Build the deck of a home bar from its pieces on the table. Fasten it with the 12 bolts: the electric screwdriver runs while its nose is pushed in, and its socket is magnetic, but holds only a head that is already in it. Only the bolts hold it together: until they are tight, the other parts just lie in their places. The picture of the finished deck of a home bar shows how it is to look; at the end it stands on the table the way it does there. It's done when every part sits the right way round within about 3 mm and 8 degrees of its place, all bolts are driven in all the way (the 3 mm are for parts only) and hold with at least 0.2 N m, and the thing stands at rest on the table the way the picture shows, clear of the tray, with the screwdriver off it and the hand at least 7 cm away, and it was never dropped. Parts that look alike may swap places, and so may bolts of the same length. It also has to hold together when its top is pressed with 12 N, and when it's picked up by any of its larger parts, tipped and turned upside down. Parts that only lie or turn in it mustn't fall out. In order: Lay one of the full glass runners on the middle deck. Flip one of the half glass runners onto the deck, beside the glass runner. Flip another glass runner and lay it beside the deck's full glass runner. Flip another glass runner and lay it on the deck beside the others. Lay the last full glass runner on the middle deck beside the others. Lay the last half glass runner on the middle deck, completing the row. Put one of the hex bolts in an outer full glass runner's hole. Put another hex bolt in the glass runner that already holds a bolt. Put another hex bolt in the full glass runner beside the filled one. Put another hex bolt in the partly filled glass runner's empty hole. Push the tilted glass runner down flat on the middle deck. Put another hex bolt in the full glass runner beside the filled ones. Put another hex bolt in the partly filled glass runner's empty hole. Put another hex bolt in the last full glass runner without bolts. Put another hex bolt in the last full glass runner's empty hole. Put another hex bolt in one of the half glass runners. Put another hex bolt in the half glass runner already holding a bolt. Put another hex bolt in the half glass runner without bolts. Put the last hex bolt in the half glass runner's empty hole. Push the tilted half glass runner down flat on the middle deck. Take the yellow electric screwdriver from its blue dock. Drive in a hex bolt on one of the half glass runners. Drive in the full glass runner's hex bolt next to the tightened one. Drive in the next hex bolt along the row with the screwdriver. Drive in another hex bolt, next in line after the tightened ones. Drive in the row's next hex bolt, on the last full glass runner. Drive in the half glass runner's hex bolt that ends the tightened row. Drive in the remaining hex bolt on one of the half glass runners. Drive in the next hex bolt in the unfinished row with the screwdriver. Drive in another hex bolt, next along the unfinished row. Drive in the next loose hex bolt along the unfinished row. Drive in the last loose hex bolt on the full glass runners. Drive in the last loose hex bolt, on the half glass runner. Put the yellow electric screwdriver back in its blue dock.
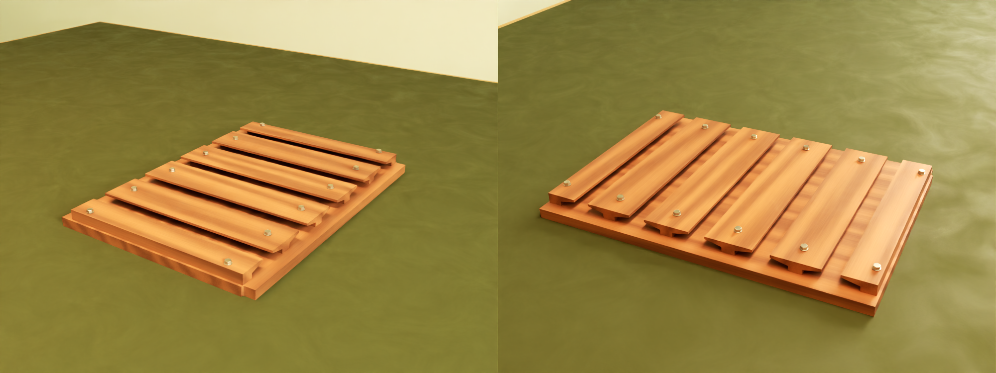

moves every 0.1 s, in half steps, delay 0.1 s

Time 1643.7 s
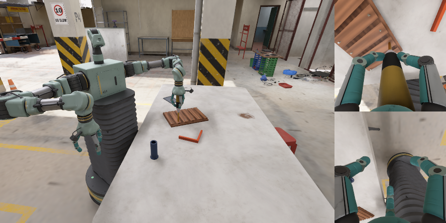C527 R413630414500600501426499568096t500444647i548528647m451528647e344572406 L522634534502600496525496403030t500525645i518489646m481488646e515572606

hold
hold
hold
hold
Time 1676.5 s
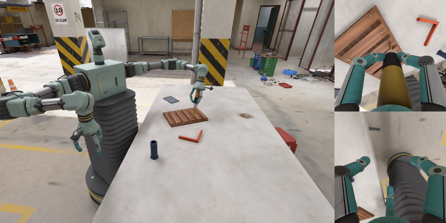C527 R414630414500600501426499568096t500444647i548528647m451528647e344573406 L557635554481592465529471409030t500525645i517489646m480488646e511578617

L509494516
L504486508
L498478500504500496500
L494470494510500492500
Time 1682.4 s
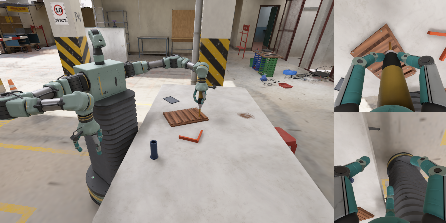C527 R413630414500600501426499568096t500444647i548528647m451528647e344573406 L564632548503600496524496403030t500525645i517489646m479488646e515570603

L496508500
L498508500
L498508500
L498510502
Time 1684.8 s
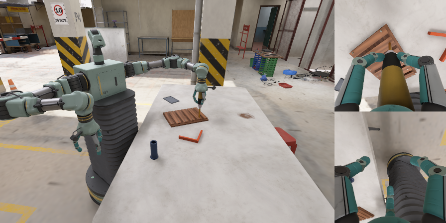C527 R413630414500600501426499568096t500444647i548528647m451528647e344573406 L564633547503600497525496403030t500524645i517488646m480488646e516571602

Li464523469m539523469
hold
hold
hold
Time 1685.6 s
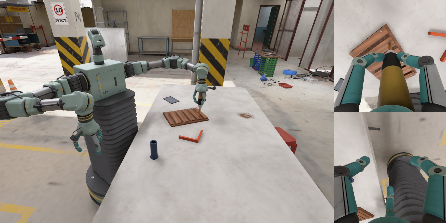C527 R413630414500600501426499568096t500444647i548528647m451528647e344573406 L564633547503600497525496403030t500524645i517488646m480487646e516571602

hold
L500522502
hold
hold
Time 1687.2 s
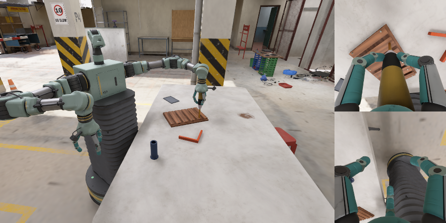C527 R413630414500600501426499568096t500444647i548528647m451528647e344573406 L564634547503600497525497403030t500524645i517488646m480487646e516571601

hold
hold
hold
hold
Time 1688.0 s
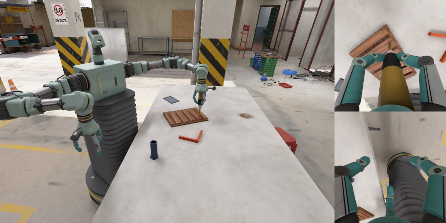C527 R413630414500600501426499568096t500444647i548528647m451528647e344573406 L564634547503600497525497403030t500524645i516488645m479488646e516571602

hold
hold
hold
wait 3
L500514506496500502500
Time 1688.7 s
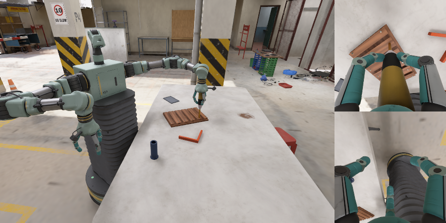C527 R413630414500600501426499568096t500444647i548528647m451528647e344573406 L564634547503600497525497403030t500524645i516488645m479488646e516571601

L504504510492500506500
L511500520484500511500
L519500529475500515500
L525502539469500521500
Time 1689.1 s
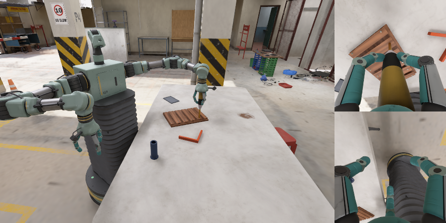C527 R413630414500600501426499568096t500444647i548528647m451528647e344573406 L564634548501600495525495403030t500524645i517488645m479488646e516572602

L528504547463500523500
L530508549461500525500
L530510547463500523500
L526512543467500521500
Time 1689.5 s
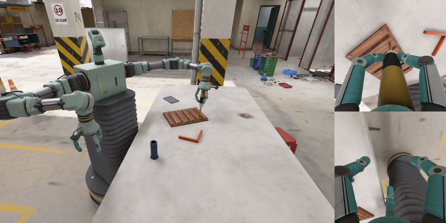C527 R413630414500600501426499568096t500444647i548528647m451528647e344573406 L568634553490597479526482405030t500524645i517488645m479488646e515575605

L523510537471500517500
L517504529477500513500
L511498522484500507500
L506492512i464522469
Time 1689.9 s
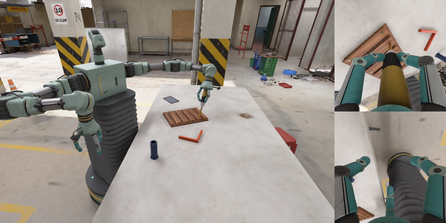C527 R414630414500600501426499568096t500444647i548528647m451528647e344573406 L572636559479591464529470409030t500525645i516489645m479488646e516579601

L500484506498500498500
L494474498506500494500
L490464494512500490500
L492460488519500487500
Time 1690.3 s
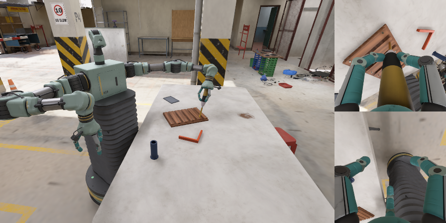C527 R414630414500600501426499568096t500444647i548528647m451528647e343573406 L573635560478590461529468410030t500524645i517488646m479488646e517579600

L495458482523498483500
L499462476529498479500
L503468472533500475500
L505474470535500473500
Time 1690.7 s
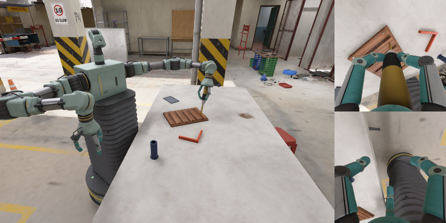C527 R414630414500600501426499568096t500444647i548528647m451528647e343573406 L573630558486595471527476407030t500524645i517488645m479488646e516574603

L505478468535500473500
L503482474531500477500
L501486480523500481500
L498490488514500489500
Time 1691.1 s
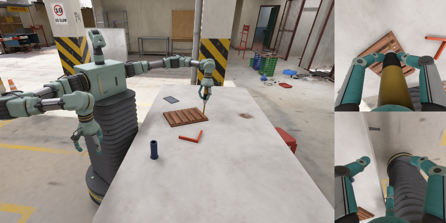C527 R414630414500600501426499568096t500444647i548528647m451528647e343573406 L575628554498599489525490404030t500524645i517488645m479488646e516569600

hold
L498494498
Lm539523469
hold
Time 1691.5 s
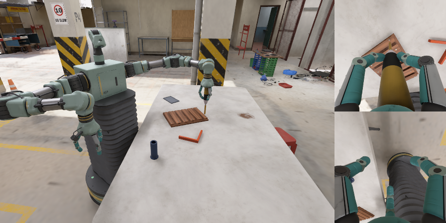C527 R414630414500600501426499568096t500444647i548528647m451528647e343573406 L575627553503600495525494403030t500524645i517488645m479488646e516568599

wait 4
L502498504
L514504511494500502500
L519508515490500504500
L517510519488498504500
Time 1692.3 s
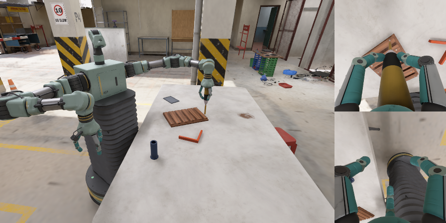C527 R414630414500600501426499568096t500444647i548528647m451528647e343573406 L576627553503600495525494403030t500524645i517488645m479488646e516568598

L509508516488500502500
L502506512
L498504506496500500500
hold
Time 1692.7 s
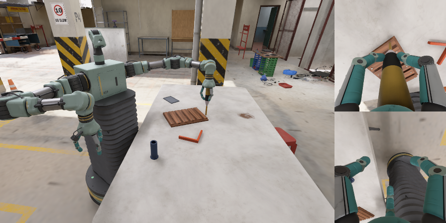C527 R414630414500600501426499568096t500444647i548528647m451528647e343573406 L578630556501599489525489404030t500524645i517488645m479488646e516571599

hold
hold
hold
Li463521469
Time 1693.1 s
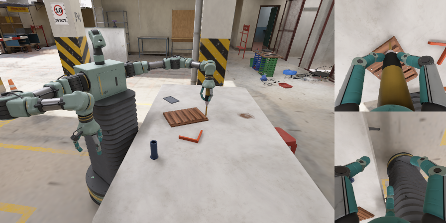C527 R414630414500600501426499568096t500444647i548528647m451528647e343573406 L578631555501599488525488404030t500524645i517488645m479488646e516571599

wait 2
L496496502m539524468
L498498502
L498500502
L496500502i464522469
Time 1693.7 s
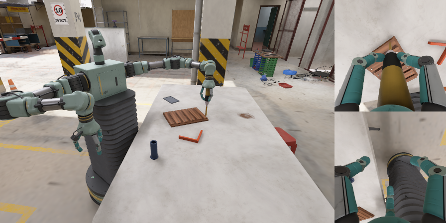C527 R414630414500600501426499568096t500444647i548528647m451528647e343573406 L578631555501599488525488404030t500524645i516488645m479488646e516571599

L496498498
hold
L496498496
L496498494
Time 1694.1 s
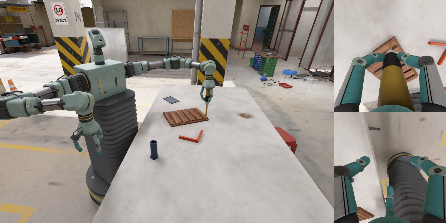C527 R414630414500600501426499568096t500444647i548528647m451528647e343573406 L578631555502599488525488404030t500524645i516488645m479488646e516572599

L496498494
L496498494
hold
L494496496
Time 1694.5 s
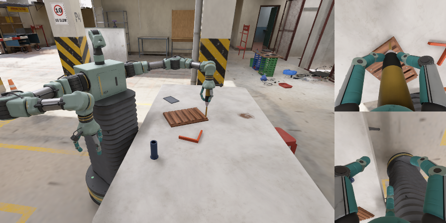C527 R414630414500600501426499568096t500444647i548528647m451528647e343573406 L578631555501599489525489404030t500524645i516488645m479488646e517572598

hold
L494498496502500500500
L494500494504500500500
L494502492506500498500
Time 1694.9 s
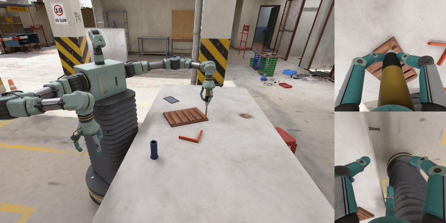C527 R414630414500600501426499568096t500444647i548528647m451528647e343573406 L578631554502599489525489404030t500524645i517488645m479488646e517572598

L494504492506500498500
L496504492508500498500
L496504492508500500500
L496504492506500500500
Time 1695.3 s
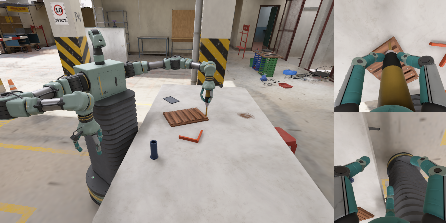C527 R413630414500600501426499568096t500444647i548528647m451528647e343573406 L578632553503600494525493403030t500524645i517488645m479488646e517571595

L496506494504500500500
L496506498
hold
L498508502
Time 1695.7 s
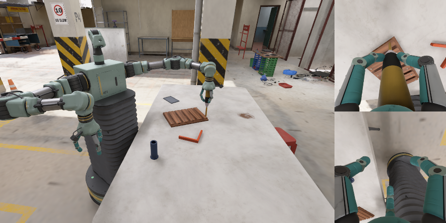C527 R413630414500600501426499568096t500444647i548528647m451528647e344573406 L578632552503600496525496403030t500524645i517488645m479488646e517571594

Li463521469
L498508504
L498508502
L498510504m538524468
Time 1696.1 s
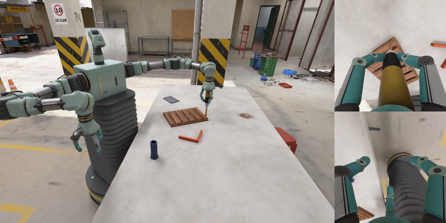C527 R413630414500600501426499568096t500444647i548528647m451528647e344573406 L578632552503600497525496403030t500524645i516488645m479488646e517571594

L498510502
L498510502
L498510502
hold
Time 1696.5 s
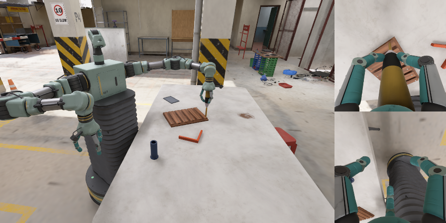C527 R413630414500600501426499568096t500444647i548528647m451528647e344573406 L578633552503600497525496403030t500524645i516488645m479488646e517571594

L498510504
hold
hold
hold
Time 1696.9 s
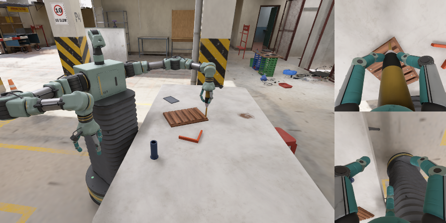C527 R413630414500600501426499568096t500444647i548528647m451528647e344573406 L578633552503600497525496403030t500524645i516488645m479488646e517571594

hold
hold
hold
hold
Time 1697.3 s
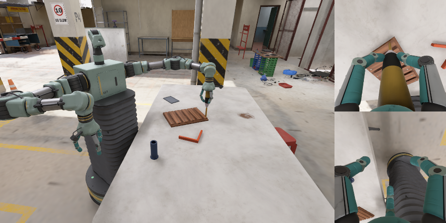C527 R413630414500600501426499568096t500444647i548528647m451528647e344573406 L578633552503600497525496403030t500524645i516488645m479488646e517571594

hold
L498508502
L500512502
L500516500
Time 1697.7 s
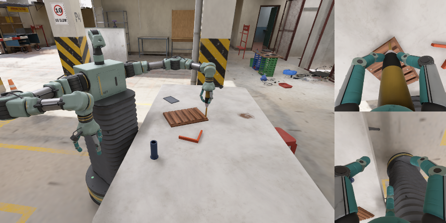C527 R413630414500600501426499568096t500444647i548528647m451528647e344573406 L578633552503600497525496403030t500524645i516488645m479488646e517571594

L500518500
L498522500
hold
L500522502i464524469m539523469
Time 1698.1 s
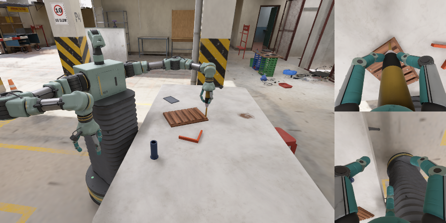C527 R413630414500600501426499568096t500444647i548528647m451528647e344573406 L578633552503600497525496403030t500524645i516488645m479488646e517572593

L500522504
L498522504
Li464523469
L498522504
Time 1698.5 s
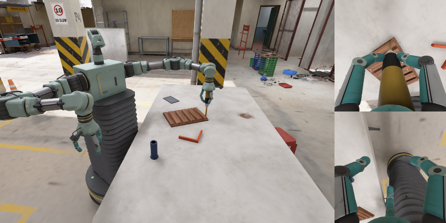C527 R413630414500600501426499568096t500444647i548528647m451528647e344573406 L578633551503600497525496403030t500524645i517488645m479487646e517572593

hold
L500522506
hold
hold
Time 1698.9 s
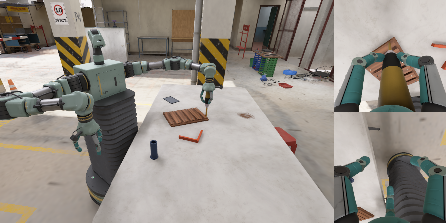C527 R413630414500600501426499568096t500444647i548528647m451528647e344573406 L578634551503600497525496403030t500524645i517488645m479487646e517572593

L500522504
hold
hold
hold
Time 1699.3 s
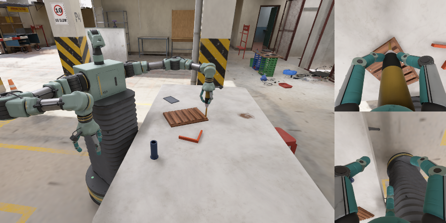C527 R413630414500600501426499568096t500444647i548528647m451528647e344573406 L578634552503600497525496403030t500524645i517488645m479487646e517572593

L500522502
hold
hold
L498524504
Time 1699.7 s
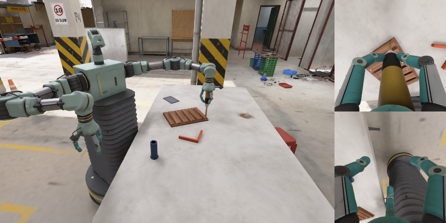C527 R413630414500600501426499568096t500444647i548528647m451528647e344573406 L578634551503600497525496403030t500524645i517488645m479487646e518572593

hold
hold
hold
hold
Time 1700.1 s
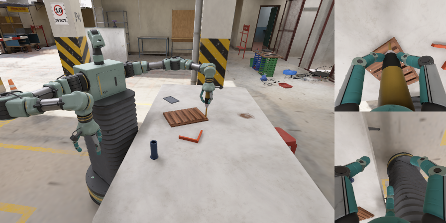C527 R413630414500600501426499568096t500444647i548528647m451528647e344573406 L578634551503600497525496403030t500524645i517488645m479487646e517572593

hold
hold
hold
hold
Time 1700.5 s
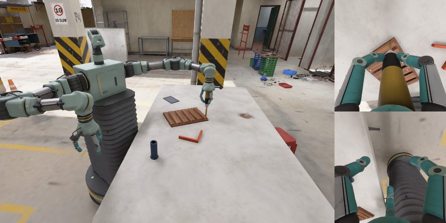C527 R413630414500600501426499568096t500444647i548528647m451528647e344573406 L578634551503600497525496403030t500524645i517488645m479487646e517572593

hold
hold
hold
hold
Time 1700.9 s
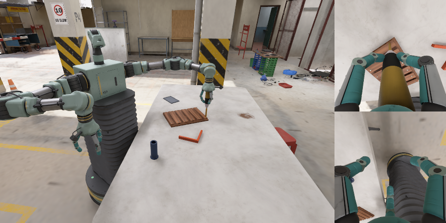C527 R413630414500600501426499568096t500444647i548528647m451528647e344573406 L578634551504600497526496403030t500524645i516488645m479488646e517572593

hold
hold
hold
hold
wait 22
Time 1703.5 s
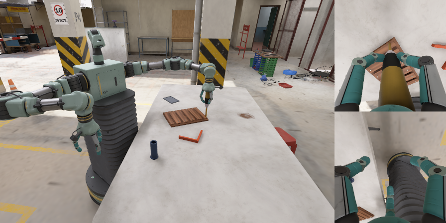C527 R413630414500600501426499568096t500444647i548528647m451528647e344573406 L578634551503600497525496403030t500524645i516488645m479488646e517572593

hold
hold
hold
hold
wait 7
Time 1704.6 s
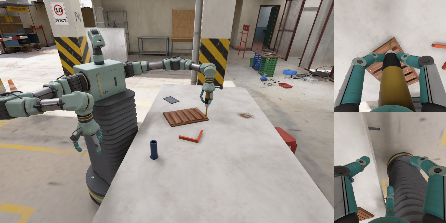C527 R413630414500600501426499568096t500444647i548528647m451528647e344573406 L578634551503600497525496403030t500524645i516488645m479488646e517572593

L498520502
L494512498504500496500
L486504491508498490500
L477502483515498483500
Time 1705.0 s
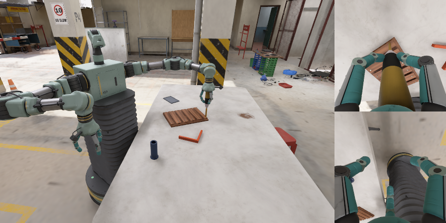C527 R413630414500600501426499568096t500444647i548528647m451528647e344573406 L577634551504600498525497403030t500524645i516488645m479488646e517572593

L467500477519500477500
L459502472523500471500
L455504468525500469500e498480496
L453508468525500467500
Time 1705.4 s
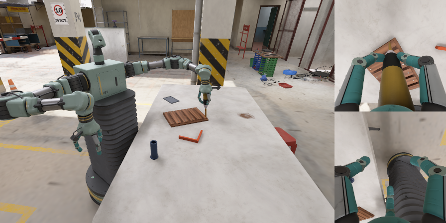C527 R414630414500600501426499568096t500444647i548528647m451528647e344573406 L573634548516598509526504404030t500524645i516488645m479488646e517570595

L455512468525500469500
L459512472523500471500
L467510475519500475500
L475504481515500483500
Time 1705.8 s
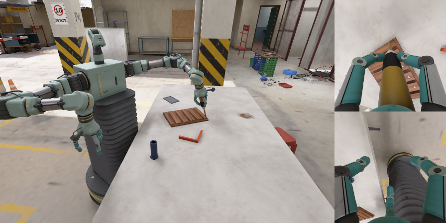C527 R413630414500600501426499568096t500444647i548528647m451528647e344572406 L567635543532592522527513405030t500524645i516488645m479488646e517567593

L482496487508500488500
L488488494502502496500
L494478500498502502500
L502466506492500510500
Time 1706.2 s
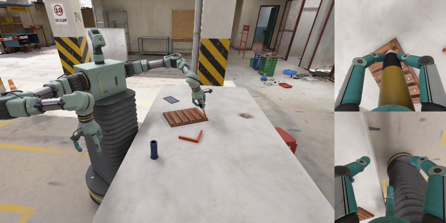C527 R414630414500600501426499568096t500444647i548528647m451528647e343572406 L565636541538589526528516405030t500524645i516488645m479488646e517566590

L510450510485500515500
L517430517479500523500
L523410521475502529500
L529396525471502535500
